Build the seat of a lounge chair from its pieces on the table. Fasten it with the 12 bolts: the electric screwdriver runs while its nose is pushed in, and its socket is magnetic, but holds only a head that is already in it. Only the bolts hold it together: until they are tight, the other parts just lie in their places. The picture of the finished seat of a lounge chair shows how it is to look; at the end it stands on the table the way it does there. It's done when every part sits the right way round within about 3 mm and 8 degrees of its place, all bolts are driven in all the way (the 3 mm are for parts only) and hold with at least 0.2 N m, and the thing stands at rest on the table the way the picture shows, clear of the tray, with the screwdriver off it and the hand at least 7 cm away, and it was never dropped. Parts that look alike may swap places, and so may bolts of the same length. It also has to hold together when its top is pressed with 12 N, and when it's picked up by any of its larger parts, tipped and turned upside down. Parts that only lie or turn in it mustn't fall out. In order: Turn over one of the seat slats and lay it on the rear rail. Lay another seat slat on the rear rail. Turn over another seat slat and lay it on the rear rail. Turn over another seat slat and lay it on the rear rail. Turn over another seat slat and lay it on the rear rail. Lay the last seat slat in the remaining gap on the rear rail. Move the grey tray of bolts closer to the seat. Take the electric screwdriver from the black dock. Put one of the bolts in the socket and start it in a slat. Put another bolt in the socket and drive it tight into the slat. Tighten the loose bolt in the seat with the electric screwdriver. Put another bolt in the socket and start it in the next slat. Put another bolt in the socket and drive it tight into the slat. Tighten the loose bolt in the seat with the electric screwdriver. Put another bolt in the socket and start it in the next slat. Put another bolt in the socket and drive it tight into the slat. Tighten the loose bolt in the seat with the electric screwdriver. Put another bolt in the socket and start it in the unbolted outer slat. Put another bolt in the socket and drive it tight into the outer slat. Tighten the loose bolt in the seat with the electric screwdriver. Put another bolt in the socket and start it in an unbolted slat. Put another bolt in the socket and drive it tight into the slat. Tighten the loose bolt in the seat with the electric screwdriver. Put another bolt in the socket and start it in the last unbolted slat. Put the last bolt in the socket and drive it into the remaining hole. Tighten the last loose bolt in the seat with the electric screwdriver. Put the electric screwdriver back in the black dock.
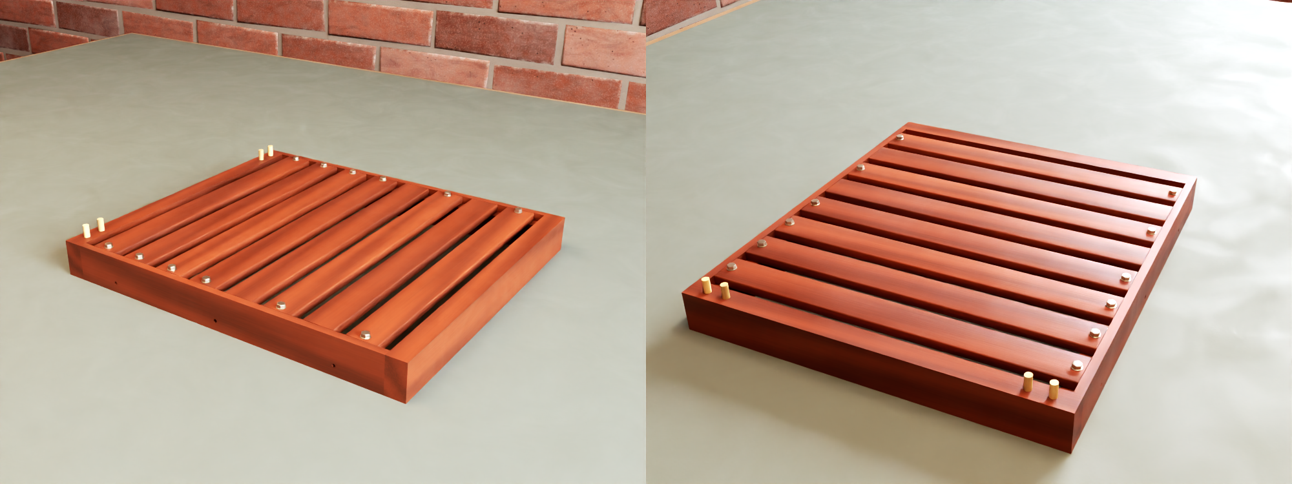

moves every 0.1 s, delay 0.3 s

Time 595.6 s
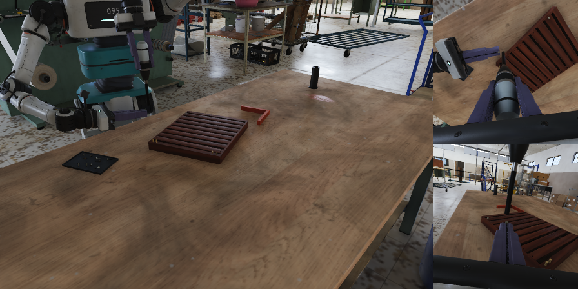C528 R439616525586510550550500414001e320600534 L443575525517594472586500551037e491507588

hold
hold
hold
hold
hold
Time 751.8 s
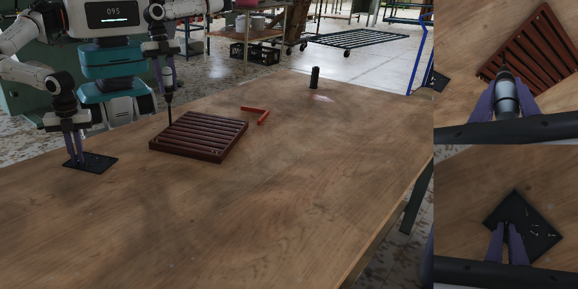C528 R392639475500600500596500527010e324563507 L461598530517594470586500550037e508529597

hold
hold
hold
hold
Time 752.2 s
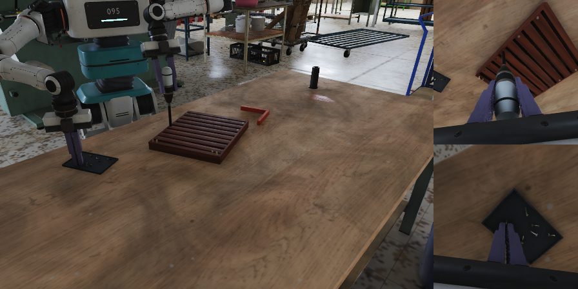C528 R392639475500600500596500527004e324563507 L461598530517594470586500550037e507529597

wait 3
R499500502
R499500503
R499501503
R500501503
R500501502
R500501501
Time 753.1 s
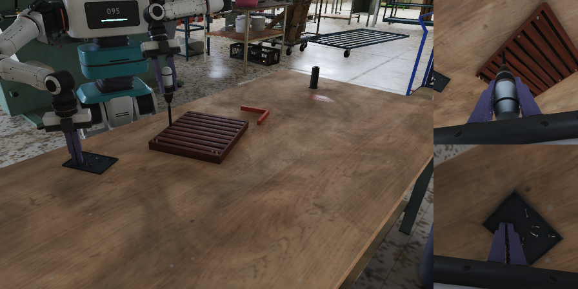C528 R392639476500600500596500527004e324563507 L461598530517594470586500550037e507529597

R500500501500500500495
hold
hold
hold
hold
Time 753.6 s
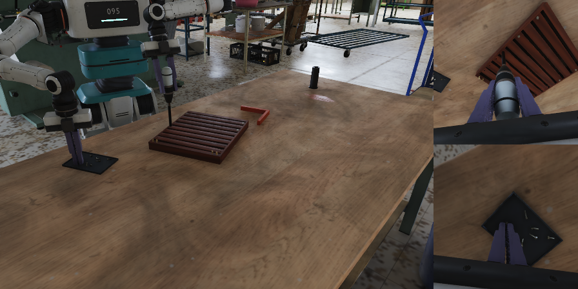C528 R391640477500600500596500527004e323563508 L461598530517594470586500550037e507529597

hold
hold
hold
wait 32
R500499500 L499499500
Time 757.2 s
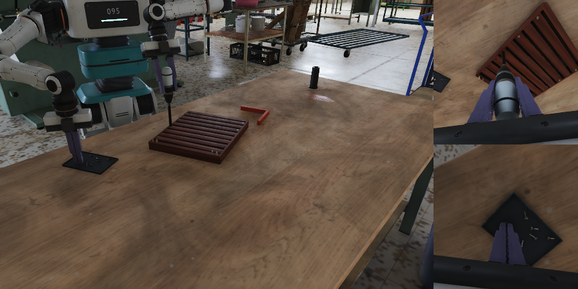C528 R391640477500600500596500527001e323563508 L461598530517594470586500550037e507529597

R500497500 L498499499501500498500
R501493501501501499500 L496499498501500497500
R502489503502502498500 L495499498501500496500
R506487507503505495500 L493499498502500494500
R510487510505509492500 L491500497502500492500
R514490515509512489500 L489500497503500491500
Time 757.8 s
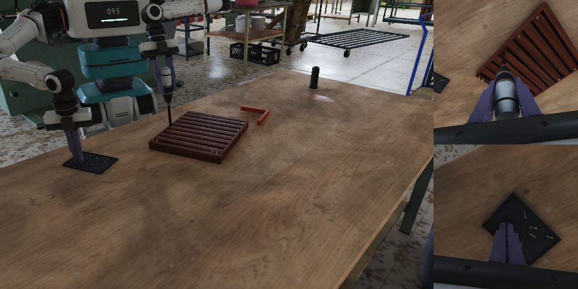C528 R392638477500600500597500526001e323563507 L460598530520594471586497550037e506528595

R519491520512515487500 L487501496503500490500
R521492522513517486500 L486501496504501489500
R522492522514517485500 L486502496503500489500
R522492523516517485500 L488502497503500490500
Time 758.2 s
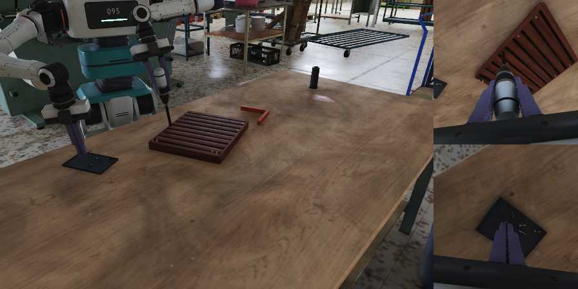C528 R396633481512599508598487513001e319562508 L456598529530592475585486550037e498526586

R522492523518517486500 L489501497503500491500
R522491522519516486500 L490499497503500493500e476494487
R521491522519515487500 L491497498502500494500
R521491521520514488500 L494495499501501496500e484489495
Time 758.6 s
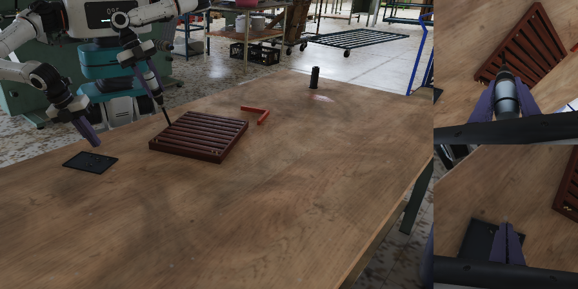C528 R405629491536591522593467483001e314566511 L450599527546587480581469549037e484525576

R521491521521513488500 L496493499e490487500
R520490521522512488500e495514508 L497488498499500502500
R519489522523511489500 L496483498498500504500
R519489521524510490500 L497479499498500506500
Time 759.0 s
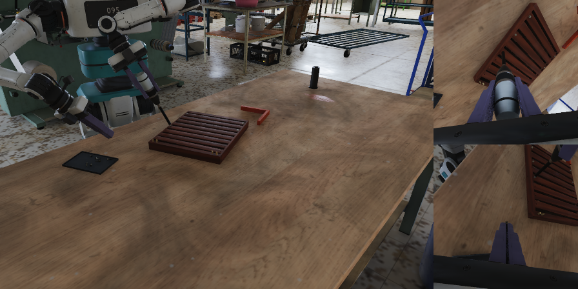C528 R414626501559573535578460452001e310571515 L447598526553583483578460547037e475522571

R520490522524509490500 L497478499497500508500
R519490521524507490500 L497475499496500510500
R519489521523506491500 L496473499496500512500
R519491519521504492500 L496475499497500513500
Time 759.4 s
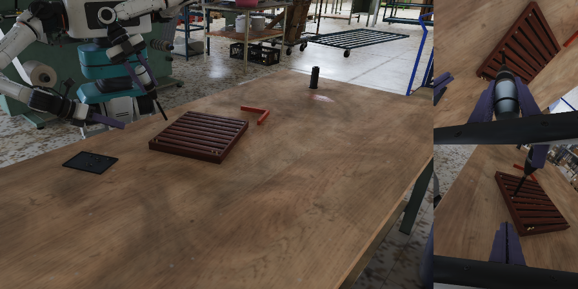C528 R423621510576548545562471427001e309577519 L445592525549585481580465548037e477518573

R519494518517503494500 L497478499497500512500
R518496515512502496500 L497482499497500510500
R516498512507501497500 L497486500497500508500
R513500509503501498500 L498491500498500507500
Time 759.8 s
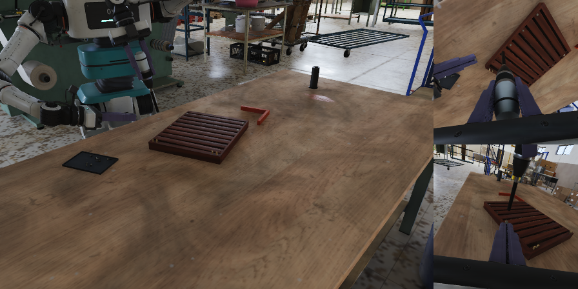C528 R431617519584521549552491415001e312587524 L444581525533591475585483550037e486514580

R509500506 L498494499498500505500
R504500504 L499497500499500503500
R501500501
L500500500
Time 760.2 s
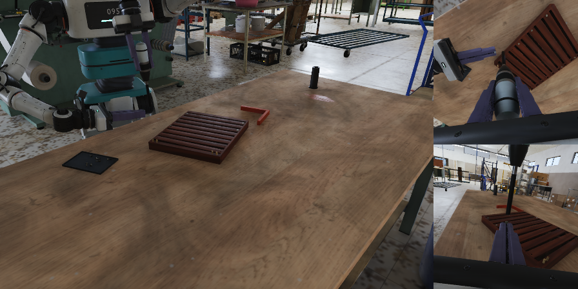C528 R438616524586510550550500413001e316592527 L443575524521593472587495550037e492514585

hold
hold
hold
hold
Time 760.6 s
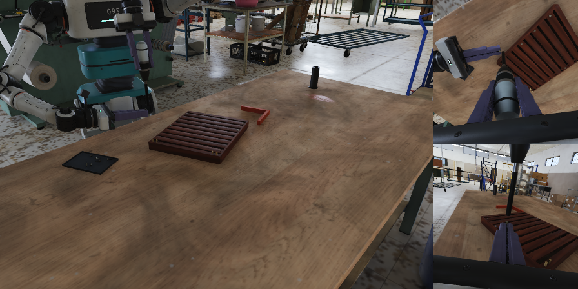C528 R440616525586510549550500413001e317592527 L443575524518594471587499550037e493515586

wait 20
L498500500
L496501499
L494502498
L494503498
L496504499500500501500
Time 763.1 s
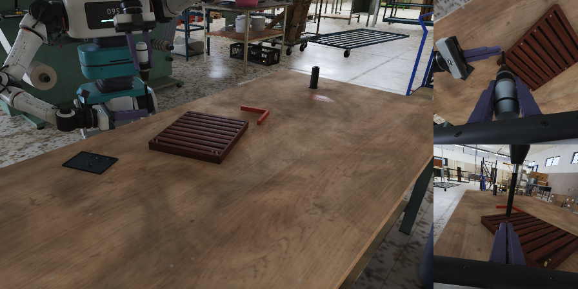C528 R440616525586510549550500413001e317592527 L442575524518594471587499550037e493515586

L498504500
L500504500
R500499500 L500505500
L500507500
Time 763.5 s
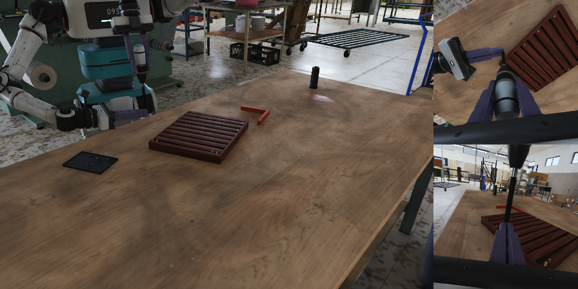C528 R440616525586510549550500413001e317592527 L440577523517594471587500550037e492516584

L500507501
L500506501
hold
L500502501
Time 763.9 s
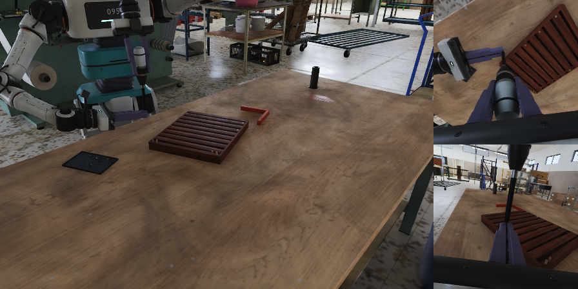C528 R439617525586512549549500413001e316592527 L440579523517594471587500550037e492517584

L500500501
L499499501
L499498501
hold
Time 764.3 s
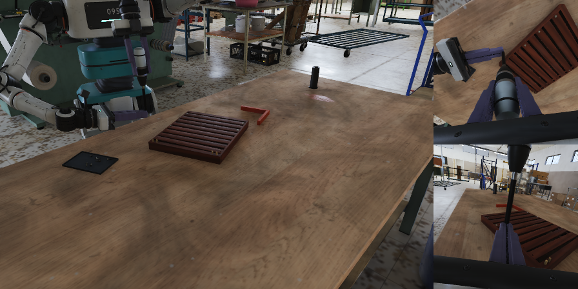C528 R439617525586511549549500413001e316592527 L440579523517594471586500550037e492517584

hold
R500499500501500500500
hold
hold
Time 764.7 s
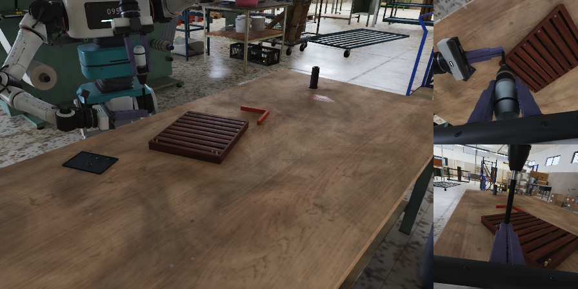C528 R440616525586511549550499413001e317592527 L440578523517594470587500550037e492516584

hold
hold
hold
hold
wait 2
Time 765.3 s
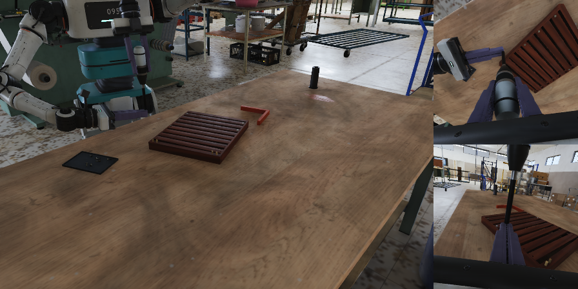C528 R440616525586511549550500413000e317592527 L440578523517594470587500550037e492516584

hold
hold
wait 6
R500499500500500499520
hold
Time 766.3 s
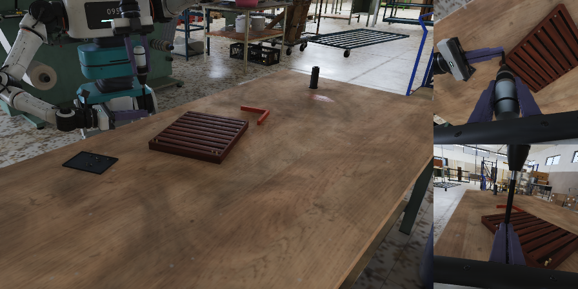C528 R440616525586511550550500413001e317592527 L440578523517594470587500550037e492516584

hold
hold
hold
hold
R498502500 L500496499
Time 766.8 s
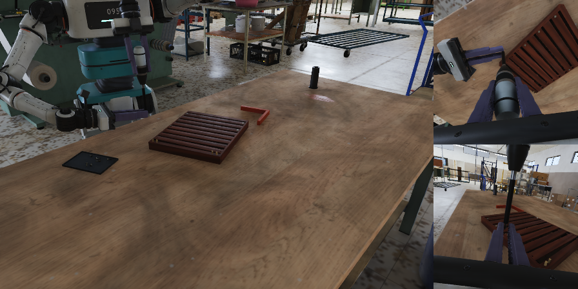C528 R440616525586510549550500413010e317592527 L440578523517594470587500550037e492516584

R496502498 L500494499
R492501495500500502500 L502493500
R489501492500500504500 L504491499
R486502489500501508493 L510491498
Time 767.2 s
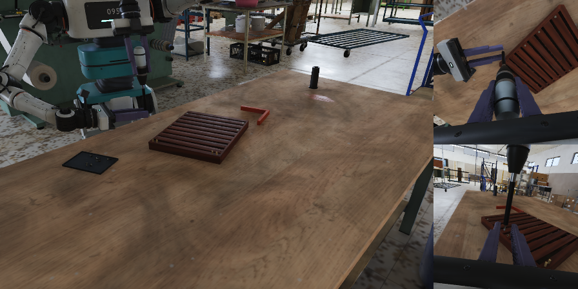C528 R439616525586510550550500413021e317592527 L440578523517594471587500550037e492517584

R484503485499501512500 L518493496
R484505482499502517500 L527496494
R485507482499502521500 L534500492
R485508481498503523500 L539503491e517504516
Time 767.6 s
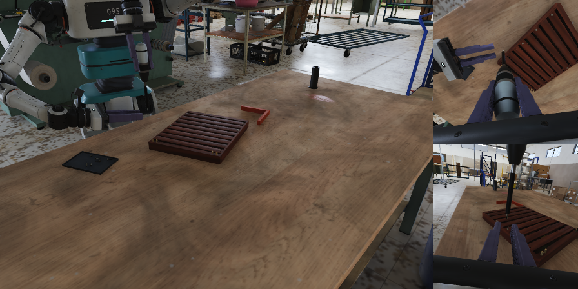C528 R434617521586518549549504413021e313589525 L443575523517594471587500550037e493516585

R485508480498504523500 L542505491
R484507479497505523500 L544506490
R483507479497506523500 L544506489
R483507479497507523500 L543505489
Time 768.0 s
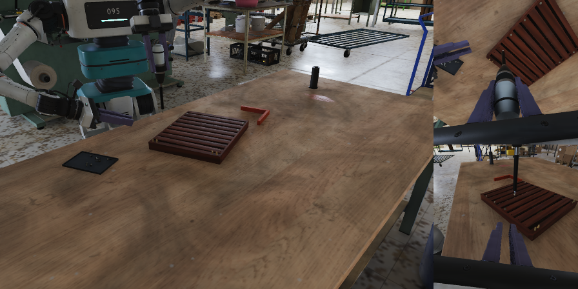C528 R427619512578545544542516411014e310577518 L459576519517594471587500550037e500517591

R483507479496508523500 L543505490
R484506479496508522500 L544505491
R484506479495508522500 L543505491
R483506478494509522500 L543505491
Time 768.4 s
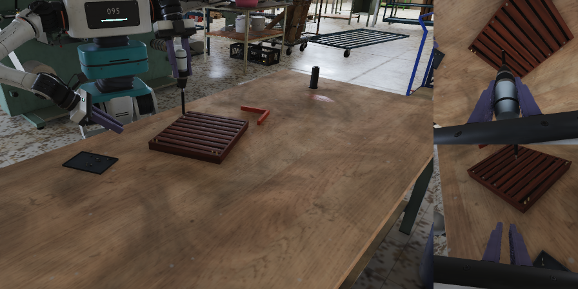C528 R420623503561571535526524406014e311566513 L478579514516594471587500550037e506522597

R482505478494510521500e517482490 L543505491499499499500
R482505478493510521500 L542506491
R482504478492510521500 L540506491
R483505480492510519500 L535508492
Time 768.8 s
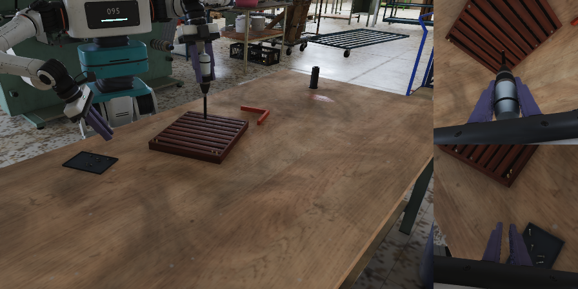C528 R412625493538590521505521402014e317559508 L497582511517594471587500550037e509525601

R485507482493509516500 L528511494
R487509485494507513500 L519511496
R491509489495505510500 L511511498
R495508494497503506500 L505508499
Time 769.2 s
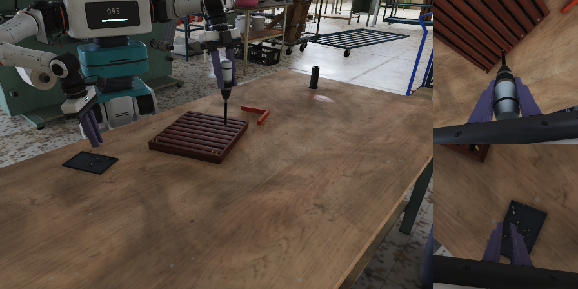C528 R405627484513599507486509401014e325553505 L514586507517594470586500550037e510529601

R498507498 L502506500
R499506500 L500503500
hold
R500500500
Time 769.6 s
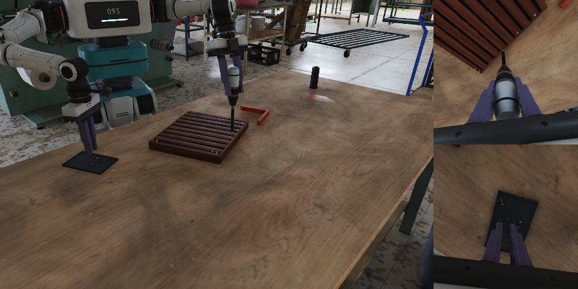C528 R402631480500600501478501402014e331552504 L519591506517594470586500550037e510531601

hold
hold
R500500500
hold
hold
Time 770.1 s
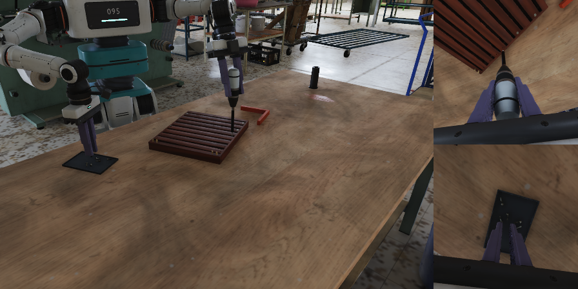C528 R402632480500600501479501402014e332553504 L519592506517594470586500550037e510532601

hold
hold
hold
hold
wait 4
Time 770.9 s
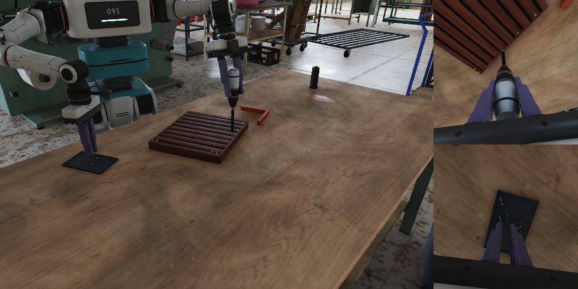C528 R402632480500600501479501402014e331553504 L519592506517594470586500550037e510532601

hold
hold
hold
hold
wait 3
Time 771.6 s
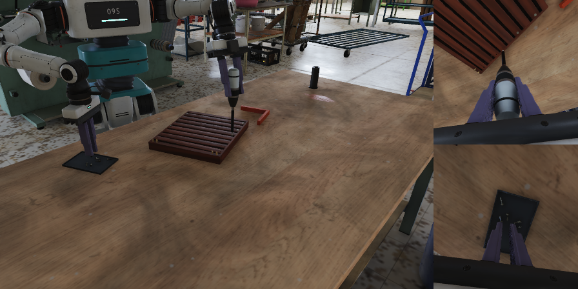C528 R402632480500600501479501402014e331553504 L519592506517594470586500550037e510532601

hold
hold
hold
hold
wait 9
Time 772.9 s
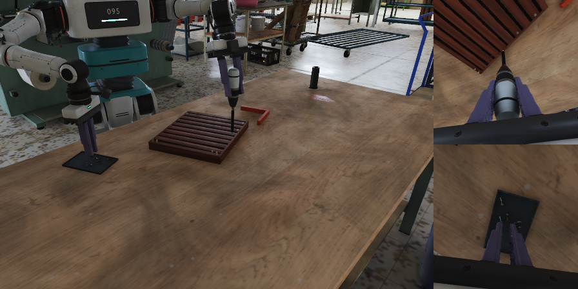C528 R402632480500600501479501402014e331553504 L519592506517594470586500550037e510532601

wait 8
R500501500500501503500 L499500501
R502501500501502506500 L499502502
R503502499503503510500 L499504503
R504503499505504514500 L499505503
R505503499505505517500 L498505501
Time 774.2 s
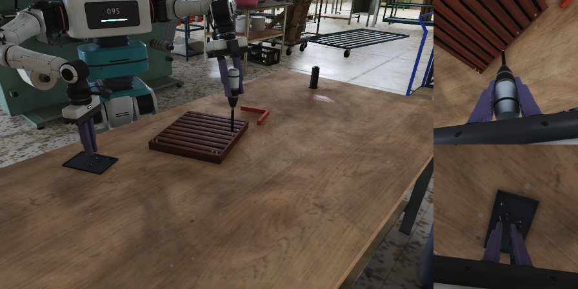C528 R401632480499600501478500402014e333553504 L518592506517594470586500550037e510532601

R505503499505505518500 L499505500
R505503500504505516500 L500504500
R504505500503504514500 L500503501
R502506500501502509500 L500502501
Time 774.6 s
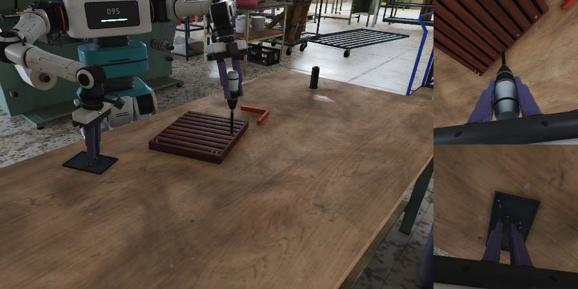C528 R403633479479598508472502404014e350553504 L518594507518594470586500551037e511533602

R501507500500501504500 L500502501
R500507498 L499501500
R500506499 L499500500
hold
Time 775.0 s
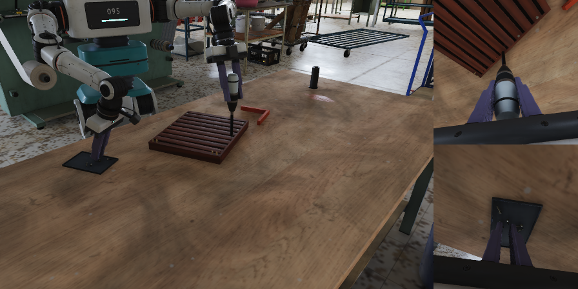C528 R405635480462591515466501406014e372556512 L518596507517594470586500550037e511534602

R500502499
hold
R501500500500500500485
hold
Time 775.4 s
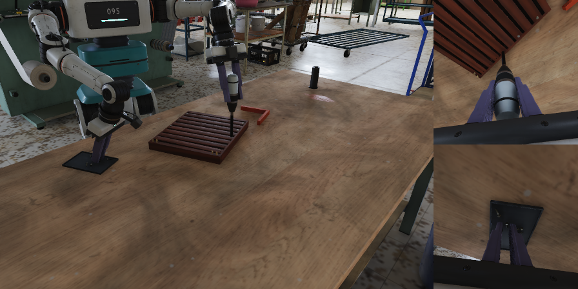C528 R405638479460591515466500406014e375558514 L518597507518594470586500551037e511534602

hold
hold
hold
hold
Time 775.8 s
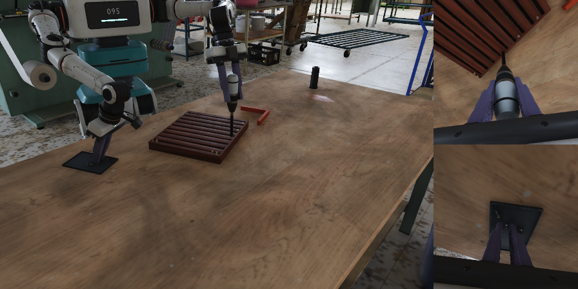C528 R405638479460591515466500406014e375558514 L518597507518594470586500551037e511534602

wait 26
L500501500
R500496500 L500502500
R500492500500499500500 L500503500
R501494499500495500500 L500505500
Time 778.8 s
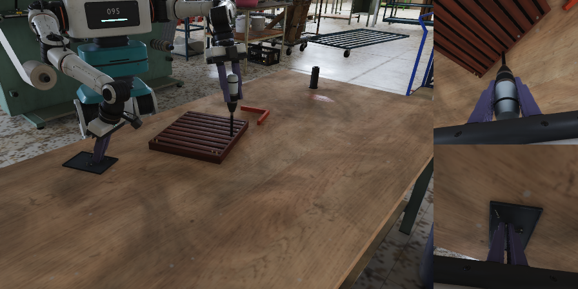C528 R405638479460591515466500406006e375558514 L518597507518594470586500551037e511534602

R502498499500491500500 L500506500
R503500498500484500500 L500506500
R504500496500479500500
R505501495500477500500 L500505500
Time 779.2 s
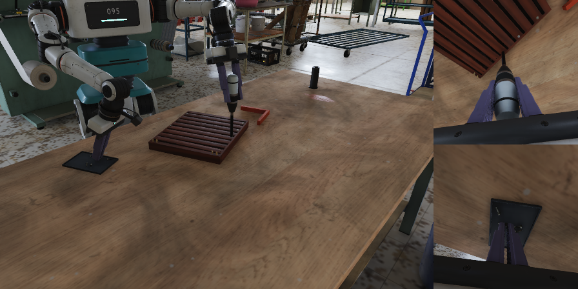C528 R405636479460591513469500405006e374556513 L518597507518594470586500551037e511534602

R505501495500477500500
R505501496500482500500
R504500497500488500500
R502502499500494500500
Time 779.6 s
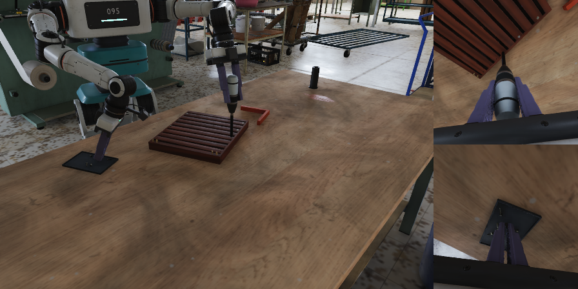C528 R407636478458591501497500400006e373555512 L518598507518594470586500551037e511535602

R501505500
R500506500
R500505500500500500514
R500503500500500500504
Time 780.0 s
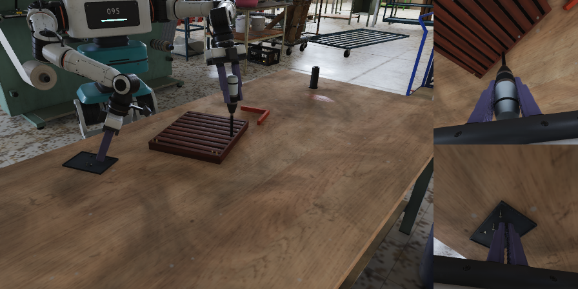C528 R409636477458591492517500402006e371554511 L518598507518594470586500551037e511535602

hold
hold
hold
L500502500
